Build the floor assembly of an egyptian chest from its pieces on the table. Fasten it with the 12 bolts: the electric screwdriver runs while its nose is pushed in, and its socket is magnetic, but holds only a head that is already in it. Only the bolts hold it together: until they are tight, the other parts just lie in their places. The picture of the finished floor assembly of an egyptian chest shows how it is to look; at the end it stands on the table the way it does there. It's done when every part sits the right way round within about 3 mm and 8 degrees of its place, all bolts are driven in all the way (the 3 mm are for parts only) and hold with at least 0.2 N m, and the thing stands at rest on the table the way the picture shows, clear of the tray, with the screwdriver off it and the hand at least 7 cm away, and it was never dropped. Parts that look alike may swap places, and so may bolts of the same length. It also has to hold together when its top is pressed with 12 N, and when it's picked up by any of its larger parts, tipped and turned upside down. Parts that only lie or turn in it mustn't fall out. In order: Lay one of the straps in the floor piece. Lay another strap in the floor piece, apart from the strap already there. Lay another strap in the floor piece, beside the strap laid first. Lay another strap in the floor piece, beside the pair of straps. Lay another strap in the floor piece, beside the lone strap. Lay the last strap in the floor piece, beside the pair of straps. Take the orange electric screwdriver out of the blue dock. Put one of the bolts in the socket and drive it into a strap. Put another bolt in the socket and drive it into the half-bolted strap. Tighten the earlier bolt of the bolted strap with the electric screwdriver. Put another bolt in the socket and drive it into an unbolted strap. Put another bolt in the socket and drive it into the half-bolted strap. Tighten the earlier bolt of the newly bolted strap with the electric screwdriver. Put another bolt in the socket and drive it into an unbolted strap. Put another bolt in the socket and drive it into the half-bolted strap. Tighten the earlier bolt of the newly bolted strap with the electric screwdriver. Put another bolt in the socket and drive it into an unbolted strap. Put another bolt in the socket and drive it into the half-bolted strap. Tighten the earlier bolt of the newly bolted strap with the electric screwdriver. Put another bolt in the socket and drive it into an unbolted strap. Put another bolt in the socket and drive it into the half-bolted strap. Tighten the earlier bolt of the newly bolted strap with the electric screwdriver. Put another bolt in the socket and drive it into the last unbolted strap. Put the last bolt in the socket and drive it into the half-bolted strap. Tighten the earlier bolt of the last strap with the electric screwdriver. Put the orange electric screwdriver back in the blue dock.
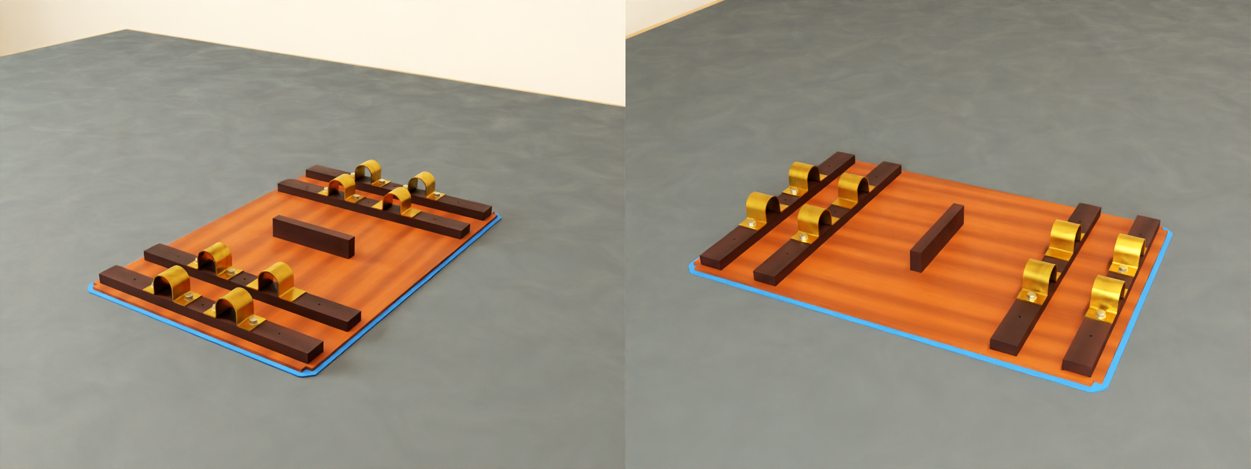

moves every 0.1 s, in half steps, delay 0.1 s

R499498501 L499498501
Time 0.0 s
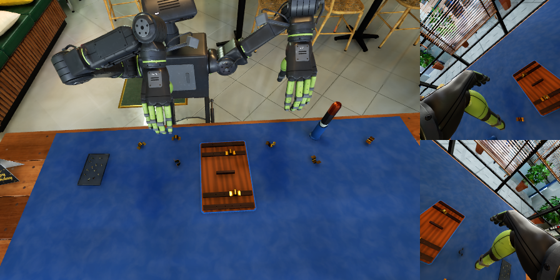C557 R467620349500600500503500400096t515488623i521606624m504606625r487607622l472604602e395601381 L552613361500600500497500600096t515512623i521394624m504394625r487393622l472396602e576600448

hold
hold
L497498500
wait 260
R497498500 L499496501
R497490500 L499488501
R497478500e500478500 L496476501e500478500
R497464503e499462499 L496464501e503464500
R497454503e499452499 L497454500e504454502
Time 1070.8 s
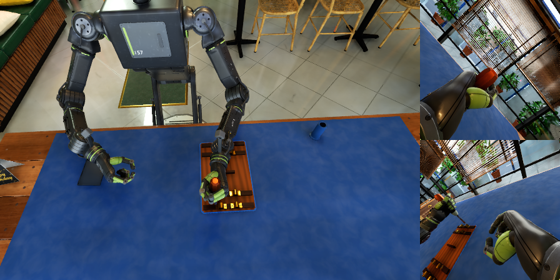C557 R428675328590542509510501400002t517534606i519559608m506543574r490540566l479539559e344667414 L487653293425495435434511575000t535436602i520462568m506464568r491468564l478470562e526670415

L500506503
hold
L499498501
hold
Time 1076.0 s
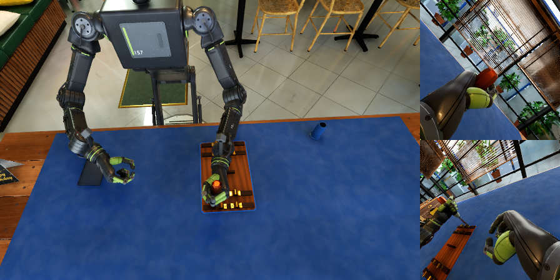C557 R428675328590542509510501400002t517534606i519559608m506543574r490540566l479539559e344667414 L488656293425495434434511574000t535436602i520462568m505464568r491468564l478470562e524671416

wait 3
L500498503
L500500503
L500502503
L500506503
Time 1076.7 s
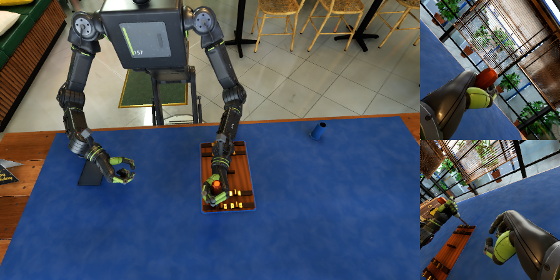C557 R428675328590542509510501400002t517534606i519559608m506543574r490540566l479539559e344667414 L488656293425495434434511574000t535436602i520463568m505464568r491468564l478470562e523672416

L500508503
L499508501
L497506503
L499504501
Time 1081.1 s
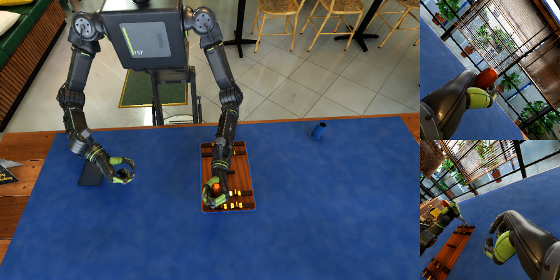C557 R428675328590542509510501400002t517534606i519559608m506543574r490540566l479539559e344667414 L488661293425495434434511574000t535436602i520462568m505464568r491468564l478470562e520674417

hold
hold
L498496504
L497498503
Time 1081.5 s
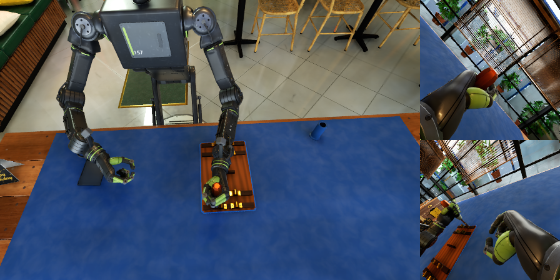C557 R428675328590542509510501400002t517534606i519559608m506543574r490540566l479539559e344667414 L488661293425495434434511574000t535436602i520463568m506464568r491468564l478470562e520674417

hold
L499498499
hold
L501498501
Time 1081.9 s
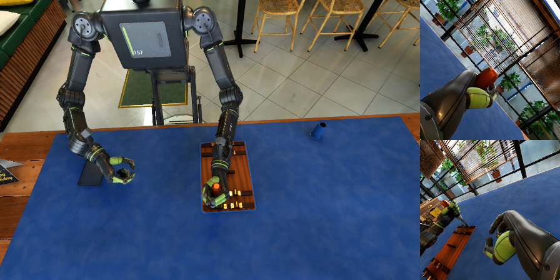C557 R428675328590542509510501400002t517534606i519559608m506543574r490540566l479539559e344667414 L488661293425495434434511574000t535436602i520462568m506464568r491468564l478470562e520674417

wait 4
L500498503
hold
L499498501
hold
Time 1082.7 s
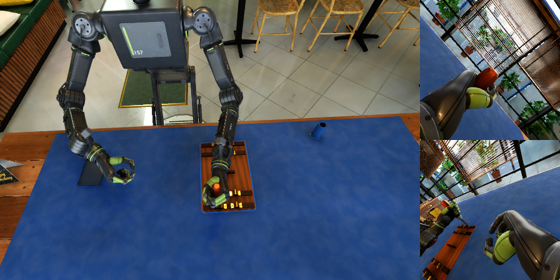C557 R428675328590542509510501400002t517534606i519559608m506543574r490540566l479539559e344667414 L488661293425495434434511574000t535436602i520462568m506464568r491468564l478470562e520674417

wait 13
L500500503
L499502501
L500504500
L500506500
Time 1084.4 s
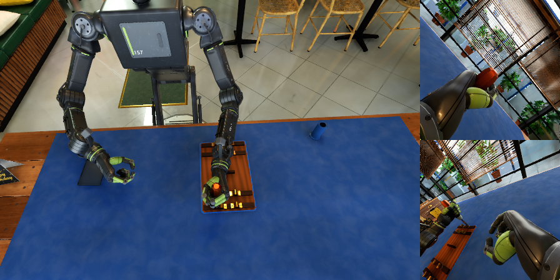C557 R428675328590542509510501400002t517534606i519559608m506543574r490540566l479539559e344667414 L488661293425495434434512574000t535436602i520462568m506464568r491468564l478470562e520674417

L500508500
L500508500
hold
L501506501
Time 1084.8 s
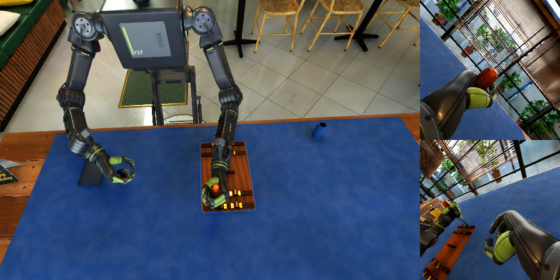C557 R428675329590542509510501400002t517534606i519559608m506543574r490540566l479539559e344667414 L488662293425496434434512574000t535436602i520462568m506464568r491468564l478470562e519674416

hold
Lm499490491
hold
Li501491489
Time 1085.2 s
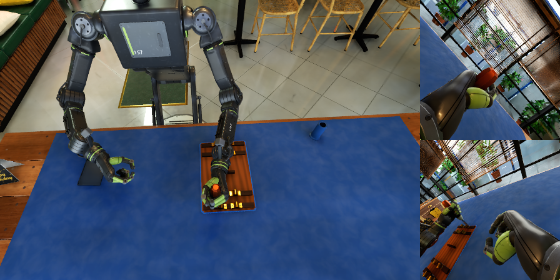C557 R428675328590542509510501400002t517534606i519559608m506543574r490540566l479539559e344667414 L488662293425496434434512574000t535436602i520462568m505464568r491468564l478470562e519673416

hold
Lm500490490
hold
L503502503
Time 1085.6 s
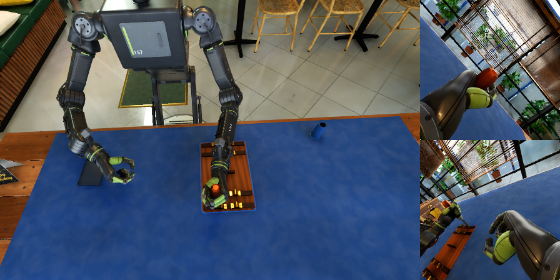C557 R428675328590542509510501400002t517534606i519559608m506543574r490540566l479539559e344667414 L488662293425496434434511574000t535436602i520463568m505464568r491468564l478470562e519673416

L503498503
L503496503
hold
hold
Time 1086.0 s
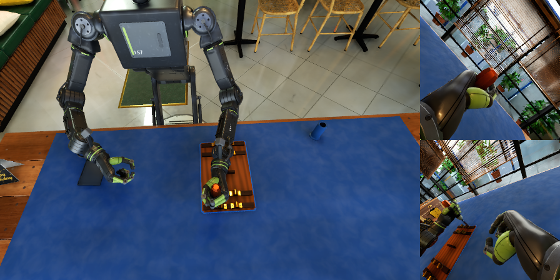C557 R428675328590542509510501400002t517534606i519559608m506543574r490540566l479539559e344667414 L488662293425496434434511574000t535436602i520463568m505464568r491468564l478470562e520673416

hold
hold
hold
hold
Li501490490
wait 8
Rt500499500i499501500
R494500503501492501500t500492502i499508500
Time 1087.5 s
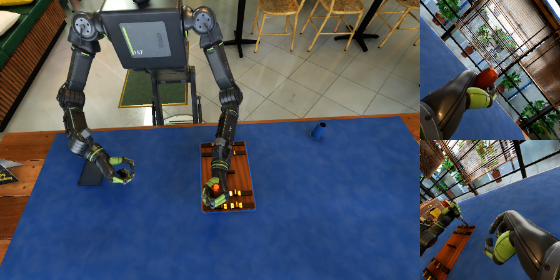C557 R428675328590542509510501400002t517534606i519559608m506543574r490540566l479539559e344667414 L488662293425496434434511574000t535436602i520463568m505464568r491468564l478470562e520673417

R484504504500484503500t500494501i499505500
R469508508498470504500t500489500i499511500 L501502501
R453512514498454504500t499491500i499509499 L501506501
R440514518498442507500t499491500i499511499 L500508500
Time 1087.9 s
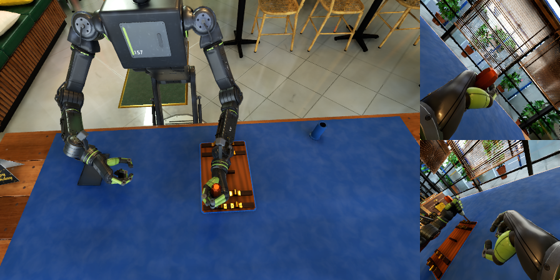C557 R423677330586544524526501404016t517525607i517569608m506543574r490540566l479539559e344665410 L488662293425496434434511574000t535436602i520463568m505464568r491468564l478470562e519674417

R434516524496438510500t498490507i498513510 L500508500
R429518527491436514500t499492504i499509507 L501508501
R426520529487438518500t499490511i499513514 L501508501
R421520533482442522500t500486512i500511510
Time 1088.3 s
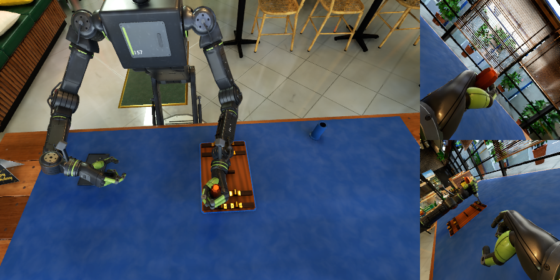C557 R409681336568550554562501421033t515514612i515582615m506543574r490540566l479539559e346658401 L488663293425496434434511574000t535436602i520462568m505464568r491468564l478470562e519674416

R417520538477446528500t502490510 Lr498489489
R414520540469452532500t501495505
R413520542462458533500t500499501
R414520543457466533500t499499500
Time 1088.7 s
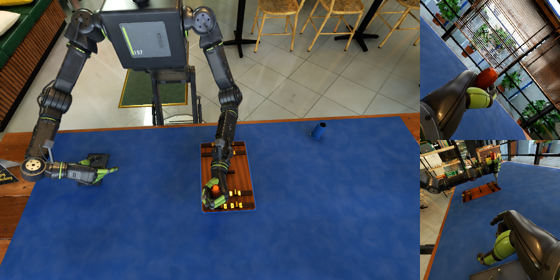C557 R388687345529573562589505454051t517502624i515594625m506543574r490540566l479539559e340650398 L488663293425497434434511574000t535436602i520462568m505464568r491468564l478470562e519674416

R417520543453472531500t499498500
R428520538455480529500
R445522530463488522500e440486562
R466522519474494514500 L503506503
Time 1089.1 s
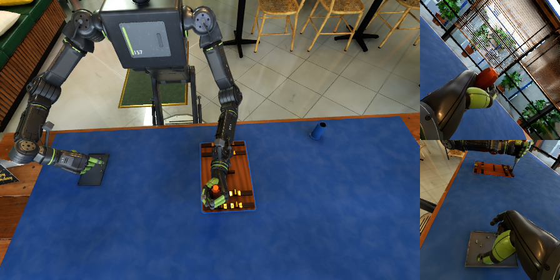C557 R371692351503592540594511467053t515500624i515593625m506543574r490540566l479539559e328649409 L487663293425497434434511574000t535436602i520462568m505464568r490468564l478470562e519674416

R486516508488498508500
R497508503497500503500
R500502500
hold
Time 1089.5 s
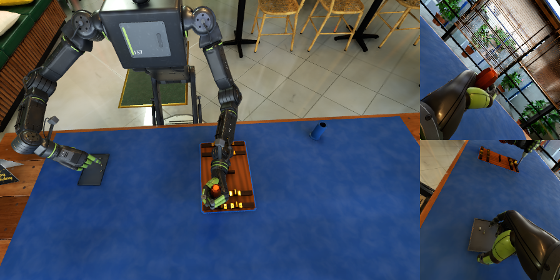C557 R366696353495596528594514469053t515500624i515593625m506543574r490540566l479539559e323647415 L488663293425496434434512574000t535436602i520462568m505464568r490468564l478470562e519674416

L501504501499502501500
hold
L503504503499500501500r499489489
L504502502499498501500
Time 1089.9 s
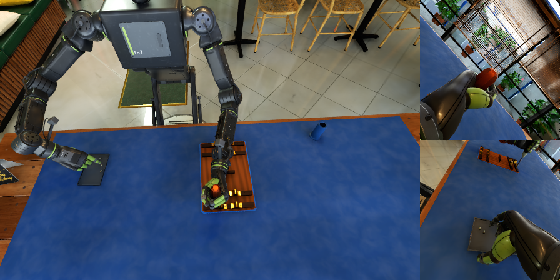C557 R366696353495596528594514468053t515500624i515593625m506543574r490540566l479539559e323647415 L487663293425497434434512575000t535436602i520462568m505464568r490468564l478470562e519674416

L504500502499496501500
L506498503499494501500i501491489
R503498503 L506494503499494501500
L506490503499494501500
